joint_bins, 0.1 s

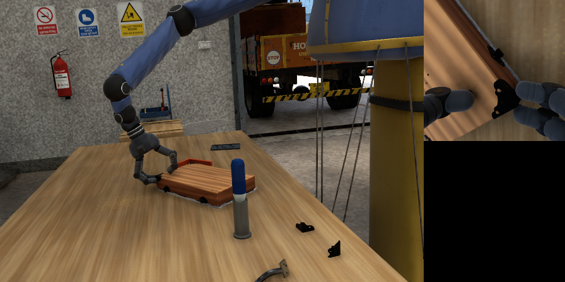R joints 77 14 -117 63 -72 20 147, 743 -88 807, -41 2 -91, 91 -11 -40, 45, tips 0 -34 158, 15 33 160, -15 33 160. Torso joints 907. Base. Camera 697 1206 1222, -11 -97 -23, -99 13 -8

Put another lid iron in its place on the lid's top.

128 128 128 128 127 128 128 74 128 128 128 128 128 128 128 128 128 128 128 128 128
